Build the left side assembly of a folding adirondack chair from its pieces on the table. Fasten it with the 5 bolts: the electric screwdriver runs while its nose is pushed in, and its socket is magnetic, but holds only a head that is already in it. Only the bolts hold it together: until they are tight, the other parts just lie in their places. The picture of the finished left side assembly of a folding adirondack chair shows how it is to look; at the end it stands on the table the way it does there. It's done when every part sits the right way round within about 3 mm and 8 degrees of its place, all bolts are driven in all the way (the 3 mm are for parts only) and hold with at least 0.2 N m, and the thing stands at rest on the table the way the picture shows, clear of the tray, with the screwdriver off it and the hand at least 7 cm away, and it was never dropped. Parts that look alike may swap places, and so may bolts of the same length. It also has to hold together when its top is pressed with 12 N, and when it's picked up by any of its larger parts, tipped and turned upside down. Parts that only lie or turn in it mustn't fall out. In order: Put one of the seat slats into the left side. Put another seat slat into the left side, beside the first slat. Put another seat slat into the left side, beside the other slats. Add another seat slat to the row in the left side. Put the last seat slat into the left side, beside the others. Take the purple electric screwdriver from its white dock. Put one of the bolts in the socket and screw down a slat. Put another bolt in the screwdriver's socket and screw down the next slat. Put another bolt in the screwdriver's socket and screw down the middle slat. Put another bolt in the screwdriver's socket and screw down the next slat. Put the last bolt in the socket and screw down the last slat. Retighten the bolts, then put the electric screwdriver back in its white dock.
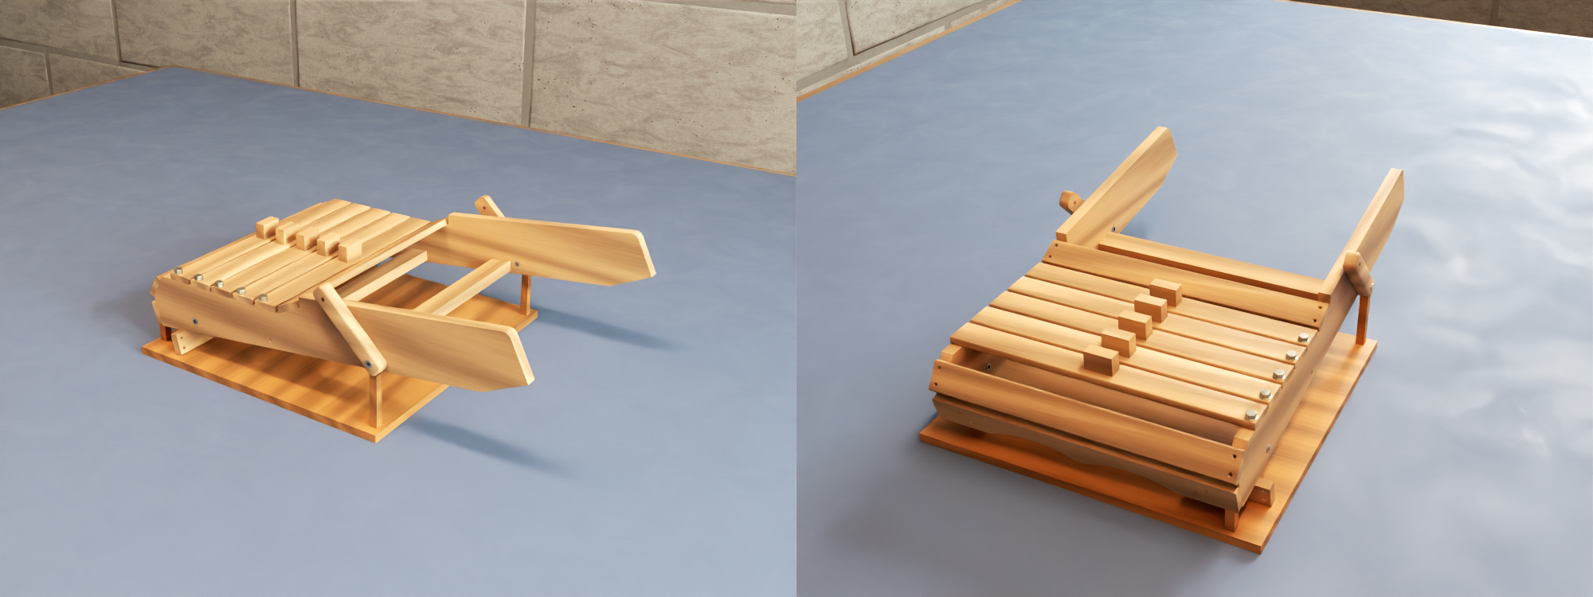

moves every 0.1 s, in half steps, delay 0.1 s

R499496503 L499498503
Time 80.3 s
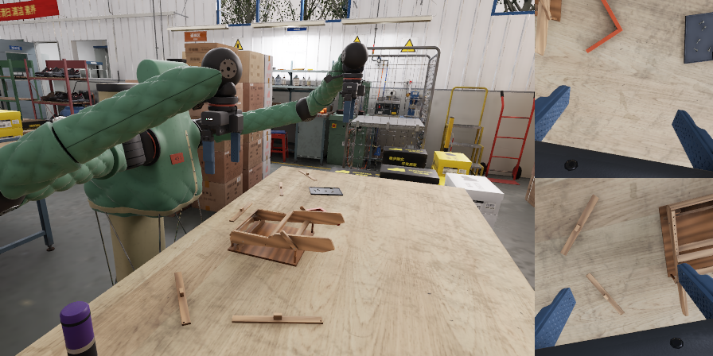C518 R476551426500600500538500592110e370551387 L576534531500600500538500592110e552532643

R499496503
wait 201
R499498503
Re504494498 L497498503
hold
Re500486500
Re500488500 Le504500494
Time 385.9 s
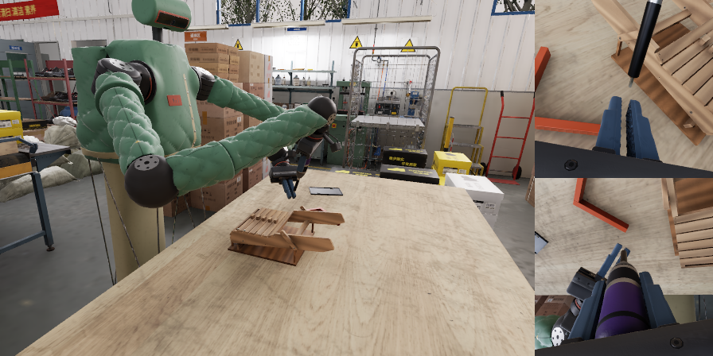C518 R532569499486588545451533419034e436554411 L529603518524562425405500469008e537552683

R455472452488500497500 L539500573511492515500
R445476439485500496500 L551504585515488520500
R440478433482500495500 L557506589519484522500
R436482430479500492500 L560510591524480524500
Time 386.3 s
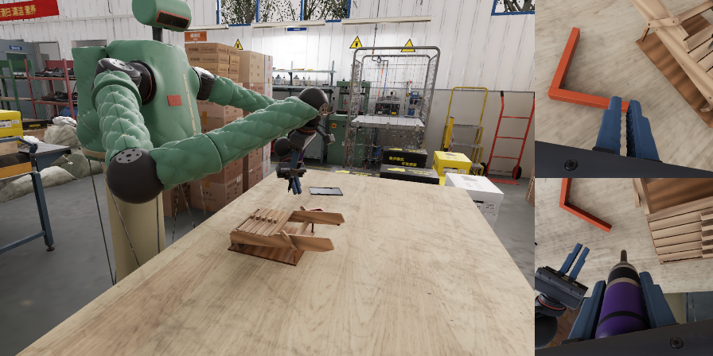C518 R525565491488592538452528417034e429549406 L536604531522568430407494465008e536543692

R438486433477500493500 L557510590525478526500
R439490435477500493500 L558510592527476527500
R437492436475500493500 L559510594530474528500
R436494439478500494500 L558508592529474526500
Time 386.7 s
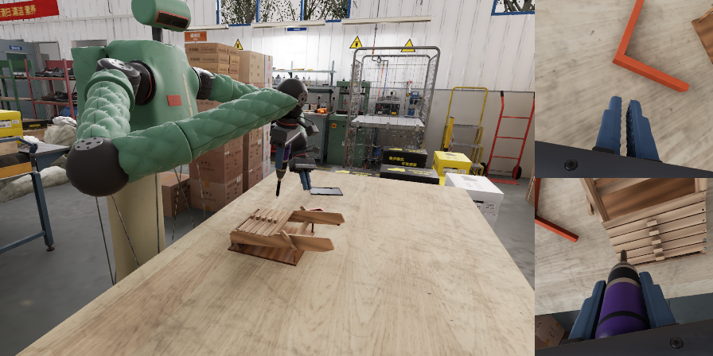C518 R511563475494598521453516413033e410541396 L550607552517584449417484446008e534529704

R435498437478500494500 L559508594531472526500
R438504438480500494500 L557508595531470521500
R442510438482500495500 L556510593532470519500
R450518446488500497500 L560512596531472517500
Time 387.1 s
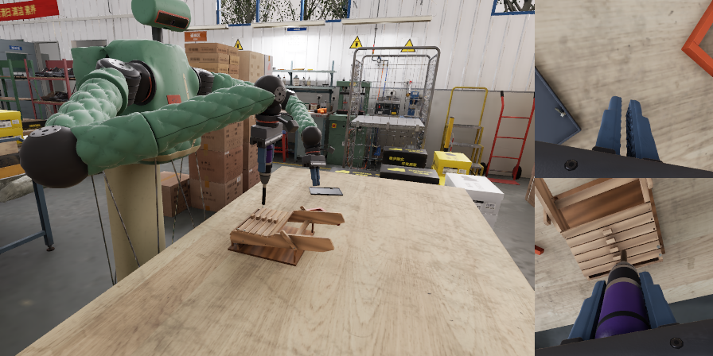C518 R498564462499600506453504412034e394536391 L562609571510595470433484428008e532524708

R462524458490500498500 L561514593529472516500
R478526475 L559518590528474514500e505490496
R489524490 L558522586525478511500
R497514497 L551524576520482506500
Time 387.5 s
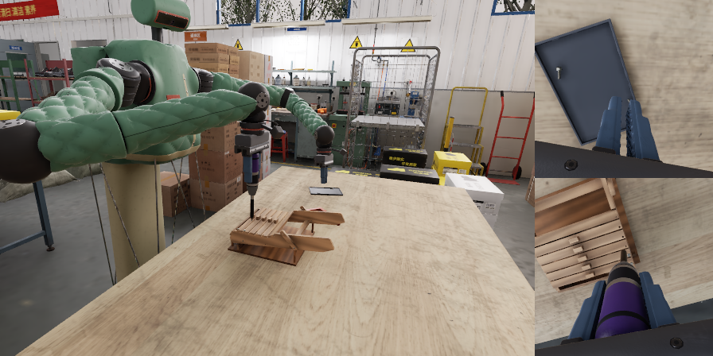C518 R492569455500600500454500411034e385535390 L574612590502600490450493414008e531521710

L539528564515486504500
L525528541510492502500
L512528523
L503518507
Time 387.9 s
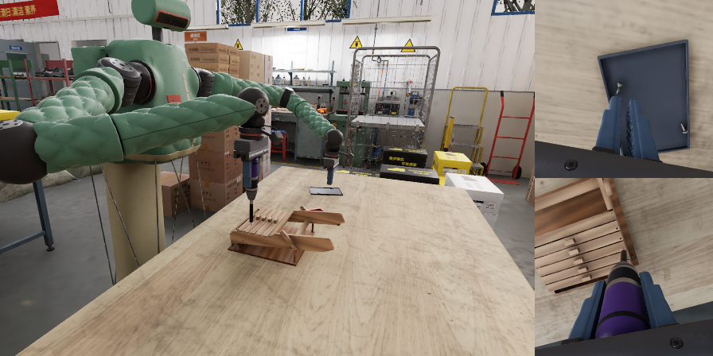C518 R491571454500600500453500412034e384535390 L582619601499600499457499410008e531523710

L501506502502500499500
hold
hold
hold
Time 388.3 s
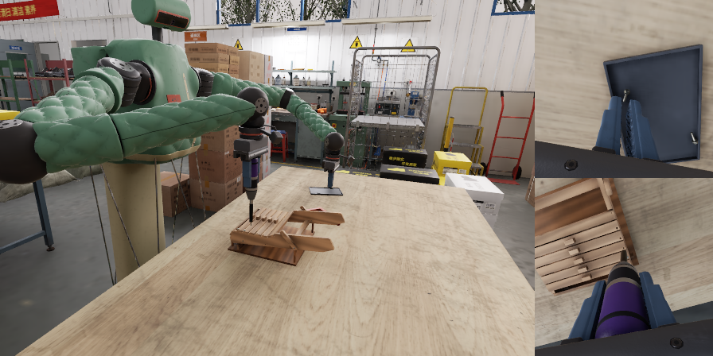C518 R491571454500600500453500412034e384535390 L582621602500600500457500410008e531523710

hold
hold
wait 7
L502498499500500500503
L515498494500502500500e515500476
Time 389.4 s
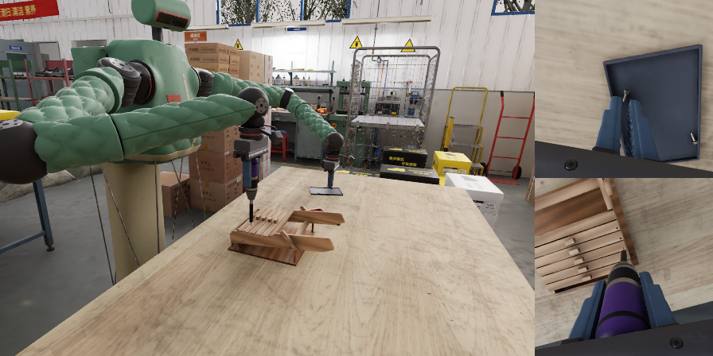C518 R491571454500600500453500412034e384535390 L582621602500600500457500410008e531523710

L525502487
L525506487500502500500
L515510494500502500500
L505506498
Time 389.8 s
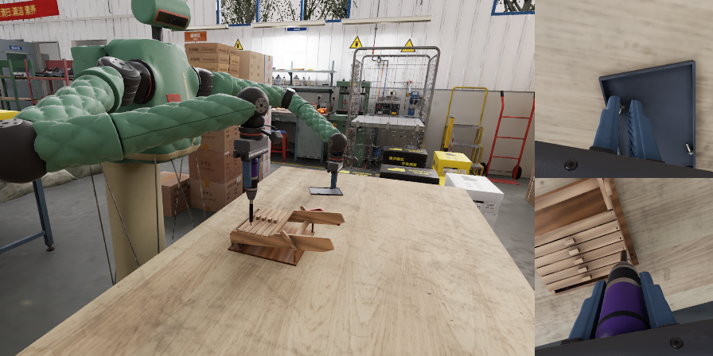C518 R492571454500600500453500412034e384535390 L587622599499600500456500410011e533523706

L500504500
L498504501
L498504501
L497502499
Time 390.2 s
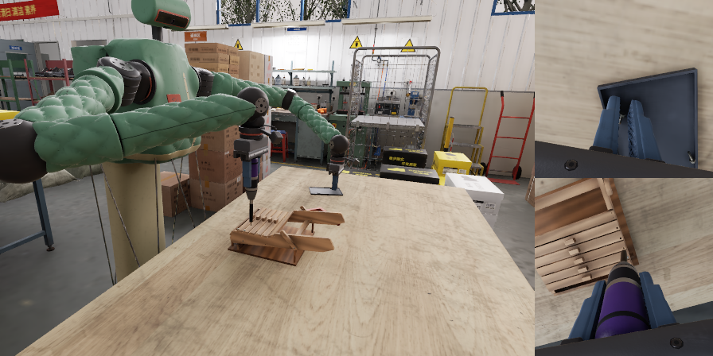C518 R491571454500600500453500412034e384535390 L587624599499600500455500411011e533524705

L498502501499500498489
hold
L498502501500500500500
hold
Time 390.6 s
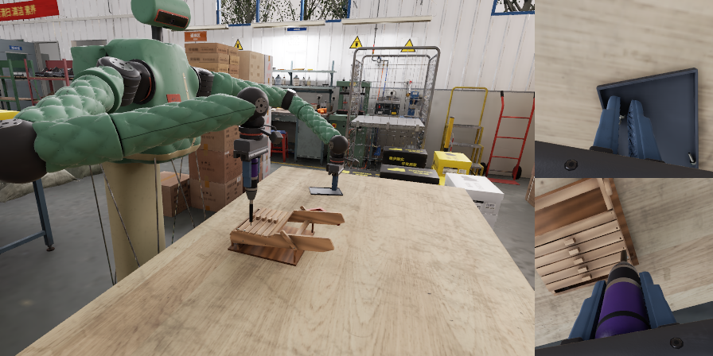C518 R491571454500600500453500412034e384535390 L587624599500600500455500411006e533524706

hold
L498498501
L498496501
L498494496
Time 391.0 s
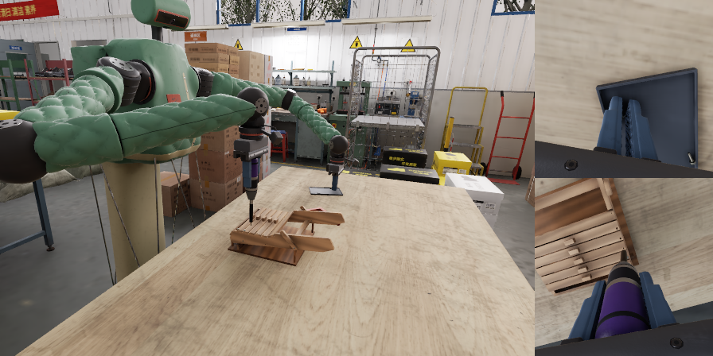C518 R491571454500600500453500412034e384535390 L587624599500600500455500410006e533524705

L500494491
L501496487
L501496488500500500514
L499496494500500500505
